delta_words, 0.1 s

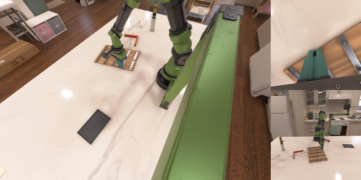R -104 505 491, 0 100 -2, -76 1 66, 5. Camera 530, 0 87 50, 100 0 0

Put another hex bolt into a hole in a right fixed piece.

R left 3 down 2 away 3 cw 20 close 2
